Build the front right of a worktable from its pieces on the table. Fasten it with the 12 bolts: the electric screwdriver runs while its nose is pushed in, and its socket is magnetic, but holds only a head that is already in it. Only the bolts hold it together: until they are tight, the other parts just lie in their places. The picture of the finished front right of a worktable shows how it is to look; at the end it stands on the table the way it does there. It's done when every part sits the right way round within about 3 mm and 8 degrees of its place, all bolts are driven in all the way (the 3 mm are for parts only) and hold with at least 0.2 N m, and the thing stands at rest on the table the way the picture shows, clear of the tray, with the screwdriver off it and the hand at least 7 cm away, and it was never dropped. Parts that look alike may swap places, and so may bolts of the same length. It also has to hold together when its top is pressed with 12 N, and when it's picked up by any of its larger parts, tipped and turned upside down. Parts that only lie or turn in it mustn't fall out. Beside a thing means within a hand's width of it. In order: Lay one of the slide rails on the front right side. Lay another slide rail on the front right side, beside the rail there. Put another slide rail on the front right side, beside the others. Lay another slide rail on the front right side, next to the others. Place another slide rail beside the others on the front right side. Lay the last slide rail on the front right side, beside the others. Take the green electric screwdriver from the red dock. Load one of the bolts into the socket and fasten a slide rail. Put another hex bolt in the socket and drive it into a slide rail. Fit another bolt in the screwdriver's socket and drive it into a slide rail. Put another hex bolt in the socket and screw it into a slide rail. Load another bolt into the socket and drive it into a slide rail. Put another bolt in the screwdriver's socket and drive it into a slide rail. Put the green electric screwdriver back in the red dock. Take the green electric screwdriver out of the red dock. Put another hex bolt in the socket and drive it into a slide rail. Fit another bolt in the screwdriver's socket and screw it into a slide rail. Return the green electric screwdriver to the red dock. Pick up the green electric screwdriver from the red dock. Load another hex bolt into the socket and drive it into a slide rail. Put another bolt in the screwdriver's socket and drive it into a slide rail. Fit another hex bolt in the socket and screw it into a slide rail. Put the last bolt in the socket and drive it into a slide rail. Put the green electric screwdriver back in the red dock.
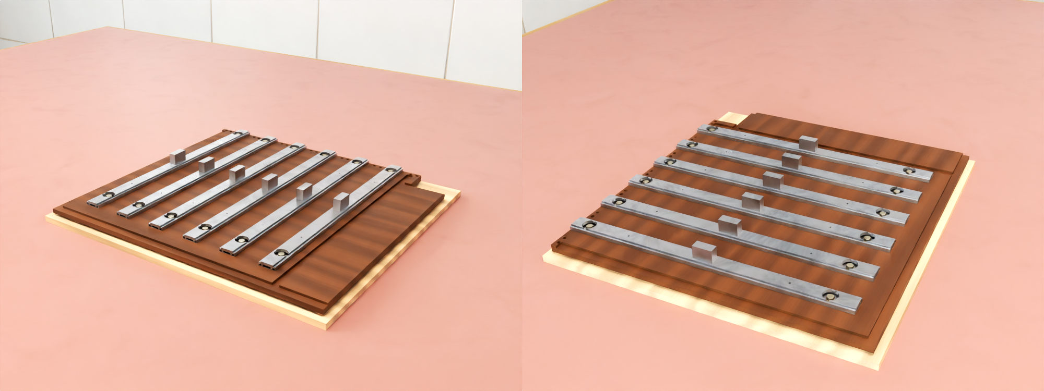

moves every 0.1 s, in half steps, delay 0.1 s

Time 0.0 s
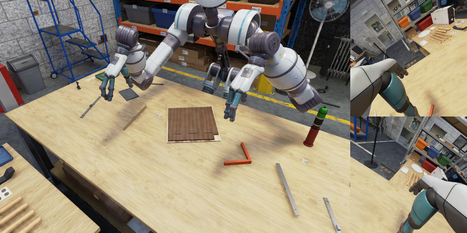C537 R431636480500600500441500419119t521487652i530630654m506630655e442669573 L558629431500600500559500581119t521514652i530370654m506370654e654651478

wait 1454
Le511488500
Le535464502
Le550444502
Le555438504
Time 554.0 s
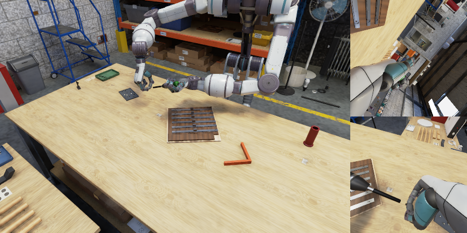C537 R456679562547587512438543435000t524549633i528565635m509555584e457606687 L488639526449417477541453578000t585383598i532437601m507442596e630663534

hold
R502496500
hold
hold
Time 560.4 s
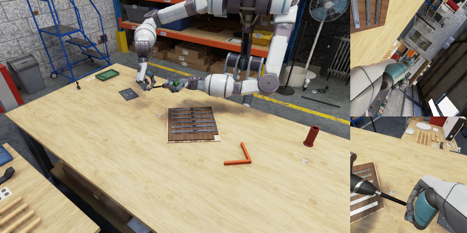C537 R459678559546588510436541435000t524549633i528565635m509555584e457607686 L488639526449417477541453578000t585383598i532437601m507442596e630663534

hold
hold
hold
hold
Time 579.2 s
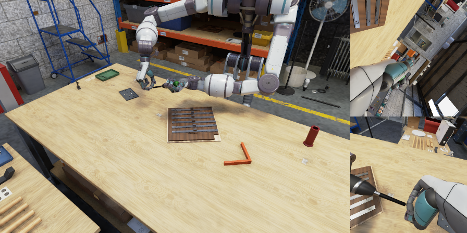C537 R458678559541591501431532435000t524549633i528565635m509555584e457602690 L488639526449417477541453578000t585383598i532437601m507442596e630663534

R502500498504498499500
R502500498503498497500
hold
R500498500502498498500
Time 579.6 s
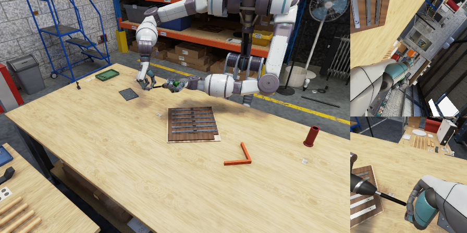C537 R459678559542591503432533435000t524549633i528565635m509555584e457603689 L488639526449417477541453578000t585383598i532437601m507442596e630663534

R500498500503498497500
R502500500503498497500
R502500498503498497500
R500500498503498497500
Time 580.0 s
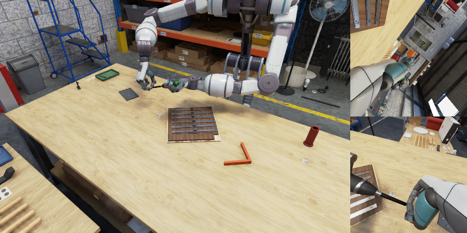C537 R459678559544590505434536435000t524549633i528565635m509555584e457604688 L488639526449417477541453578000t585383598i532437601m507442596e630663534

R500502500
R502502502504498499500t501503499 Li500501497
R502500500503498497500
hold
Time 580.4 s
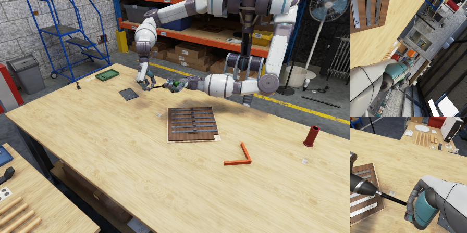C537 R459678559545589508435539435000t524549633i528564635m509555584e457606687 L488639526449417477541453578000t585383598i532437601m507442596e630663534

hold
R502500500502498500500
hold
R500500500500500500500
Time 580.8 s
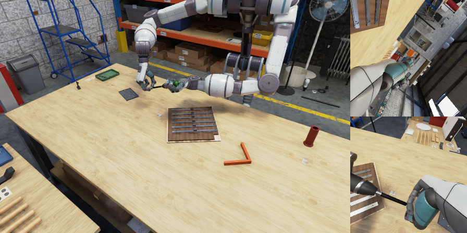C537 R459678559546588509436540434000t524550633i528565635m509555584e457606686 L488639526449417477541453578000t585383598i532437601m507442596e630663534

hold
hold
hold
R500500502498502502500
R498500502497502503500
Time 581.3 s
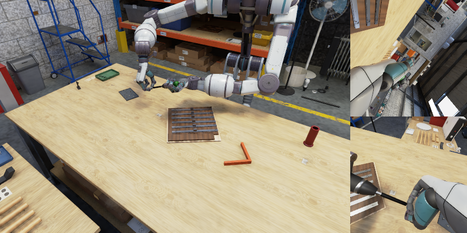C537 R459678559546588509436540434000t524550633i528565635m509555584e457606686 L488639526449417477541453579000t585383598i532437601m507442596e630663534

R495502505495502503500
R492504508497502503500
hold
R497502503
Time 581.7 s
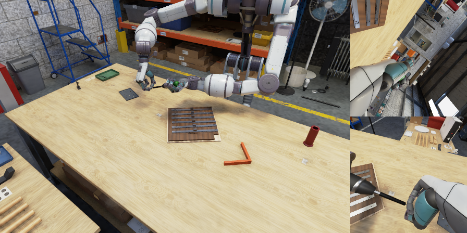C537 R458679560544590506434537434000t524550633i528564635m509555584e457604688 L488639526449417477541453578000t585383598i532437601m507442596e630663534

hold
hold
hold
hold
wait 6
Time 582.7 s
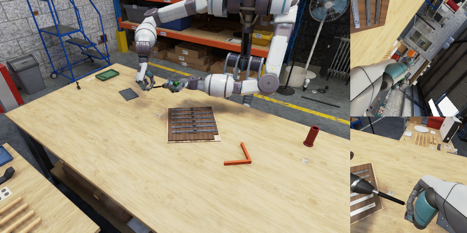C537 R458679560544590506434537435000t524550633i528564635m509555584e457604689 L488639526449417477541453578000t585383598i532437601m507442596e630663534

hold
hold
hold
hold
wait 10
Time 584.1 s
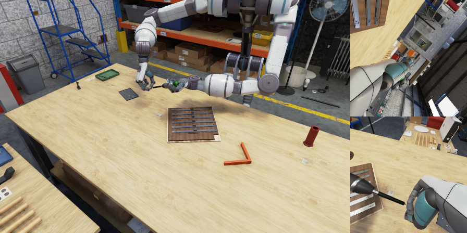C537 R458679560544590506434537435000t524550633i528564635m509555584e457604689 L488639526449417477541453578000t585383598i532437601m507442596e630663534

hold
hold
hold
hold
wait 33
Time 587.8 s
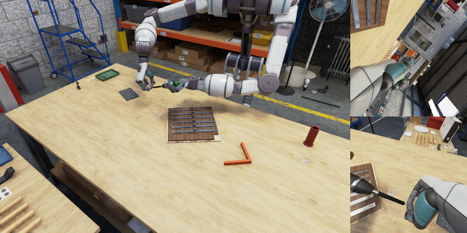C537 R458679560544590506434537435000t524550633i528564635m509555584e457604689 L488639526449417477541453578000t585383598i532437601m507442596e630663534

hold
hold
hold
hold
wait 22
